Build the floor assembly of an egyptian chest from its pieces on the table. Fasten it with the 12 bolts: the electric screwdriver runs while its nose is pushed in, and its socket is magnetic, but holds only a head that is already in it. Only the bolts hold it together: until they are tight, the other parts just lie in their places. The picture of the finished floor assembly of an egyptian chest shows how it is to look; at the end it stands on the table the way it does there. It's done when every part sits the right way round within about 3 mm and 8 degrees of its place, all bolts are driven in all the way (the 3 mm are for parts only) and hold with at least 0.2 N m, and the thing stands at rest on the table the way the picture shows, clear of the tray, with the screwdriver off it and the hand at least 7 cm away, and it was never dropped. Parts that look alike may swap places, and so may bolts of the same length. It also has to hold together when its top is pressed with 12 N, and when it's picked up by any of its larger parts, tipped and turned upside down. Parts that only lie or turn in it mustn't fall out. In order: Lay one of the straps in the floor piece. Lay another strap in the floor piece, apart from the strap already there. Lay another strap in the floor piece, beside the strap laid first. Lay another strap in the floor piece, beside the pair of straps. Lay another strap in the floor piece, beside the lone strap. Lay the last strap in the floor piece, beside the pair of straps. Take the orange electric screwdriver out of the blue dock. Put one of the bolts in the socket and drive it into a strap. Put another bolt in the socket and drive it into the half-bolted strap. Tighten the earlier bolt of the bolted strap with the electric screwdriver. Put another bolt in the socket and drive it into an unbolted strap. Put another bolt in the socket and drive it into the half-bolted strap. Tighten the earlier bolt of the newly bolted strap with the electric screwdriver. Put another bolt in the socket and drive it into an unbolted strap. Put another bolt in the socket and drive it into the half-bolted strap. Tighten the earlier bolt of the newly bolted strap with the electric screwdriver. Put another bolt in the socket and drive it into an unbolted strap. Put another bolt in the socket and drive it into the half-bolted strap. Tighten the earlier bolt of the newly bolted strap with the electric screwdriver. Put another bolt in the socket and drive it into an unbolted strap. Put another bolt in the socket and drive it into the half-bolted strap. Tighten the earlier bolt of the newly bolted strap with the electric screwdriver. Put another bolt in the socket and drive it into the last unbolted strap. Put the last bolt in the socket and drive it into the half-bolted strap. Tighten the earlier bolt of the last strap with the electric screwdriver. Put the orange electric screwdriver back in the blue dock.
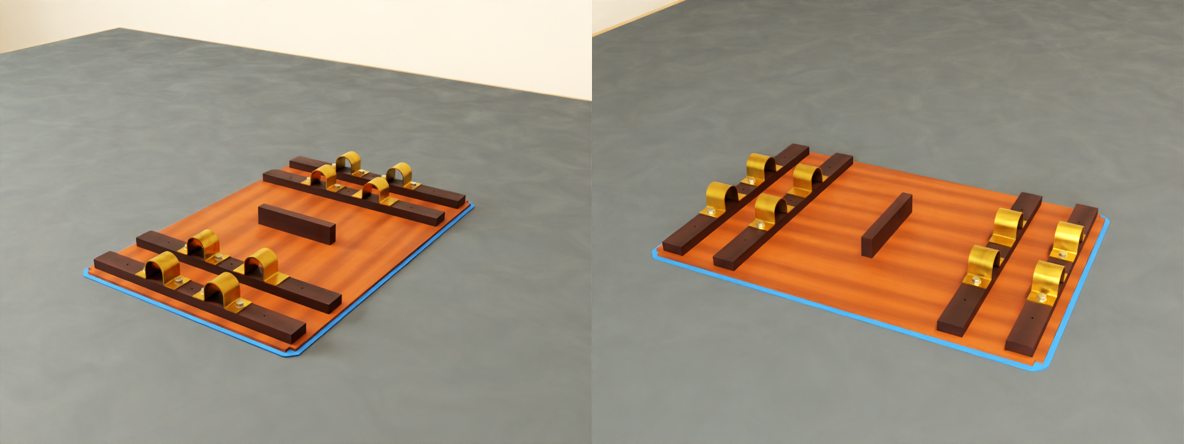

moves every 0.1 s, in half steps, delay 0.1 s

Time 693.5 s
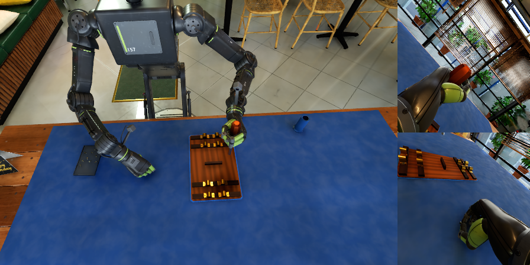C557 R440707337516597519577500436000t518538606i519551607m507544570r491541563l479540557e364666399 L514641327425496434434510575000t535436602i520463568m505464568r491468564l478470562e554659449

R497492503t500504498i501496498m500500497r499500497l500501498
R497486503 Lr498488489
R499480501t500505498m500500497r500500497l501501498
R499478501m500500497r500501497l500501498
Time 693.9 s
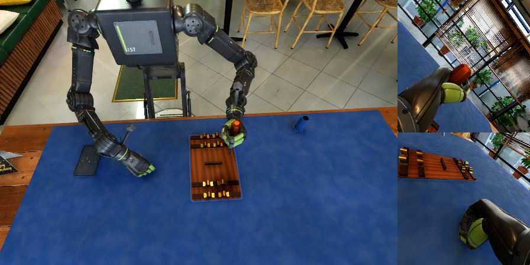C557 R440706337516597519577500436000t518538606i520551608m507544568r490541560l478541555e364665399 L514641327425496434434510575000t535436602i520463568m505464568r491468564l479470562e554659449

R500482503m500500497l500501498
R500488503m500501498l500500498
R499492501m500501498r500501499
hold
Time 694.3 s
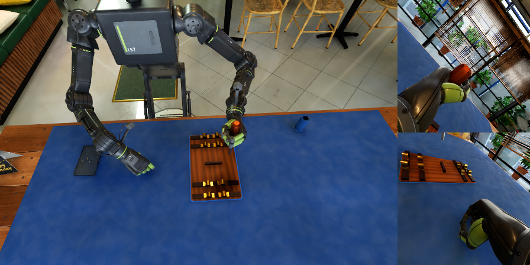C557 R440703337516597519577500436000t518539606i520551608m507544565r490541558l478542553e363665398 L514641327425496434434510575000t535436602i520463568m505464568r491468564l479470562e554659449

Rr500501499
Li502490489
hold
hold
hold
Lr499488488
Li501490489
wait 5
R499494501500506500500 L490490501
R497488500501516499500 L479482501l499490484
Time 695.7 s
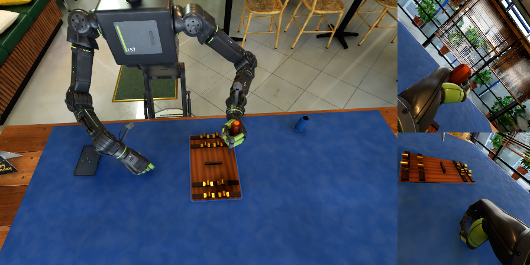C557 R440703337516597519577500436000t518539606i520551608m507545563r490542557l478541552e363665398 L514641327425496434434510575000t535436602i520463568m505464568r491468564l479470562e554659449

R494480497502528496500 L462470500
R494474494504538493500 L448458500e502492470
R494466494507546487500 L434448500499500499500e500492459
R493462493510552482500 L424442498
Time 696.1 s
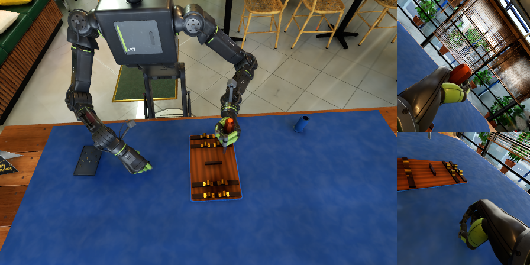C557 R440699336522596517563499422000t518539606i520551608m507545563r490542557l478541552e362666400 L506635327425496434434510575000t535436602i520463568m505464568r491468564l478470562e553659445

R493460493513552473500 L419442497
R495460491514548465500 L415442498500500500500e475502433
R493464493512542458500t501504498 L412444501499500499500
R492466494511536454500 L412446501499500499500e457508428
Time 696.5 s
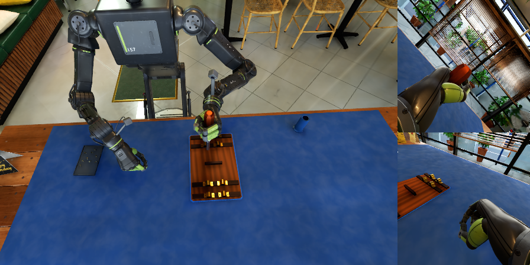C557 R440689333550586512526499403000t518539606i520551608m507545563r490542557l478541552e362672408 L487622326425494434434511574000t535436602i520463568m505464568r491468564l478470562e547660428

R492468494508530448500 L409450501e448508425
R492472494507524444500 L405450499499500499500e437508422
R492478494504518441500 L404454498497500500500e428508425
R493480493503514439500 L407460498
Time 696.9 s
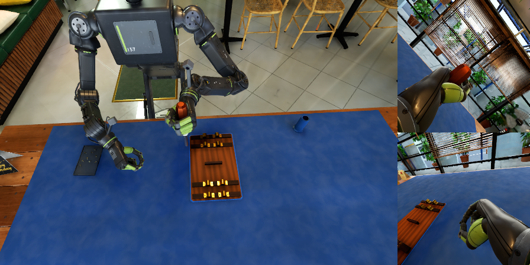C557 R440683332577563505506500400000t518539606i520551608m507545563r490542557l478541552e363677416 L470613325425494434434512574000t535436602i520463568m505464568r491468564l478470562e537662416

R496482496502510438500 L405464499i501490489e418502437
R496484496500508439500 L404466500499500499500e415498443
R496488496499508446500 L404472498497500500500
R497490497498506452500e528512518 L405476496e412494460
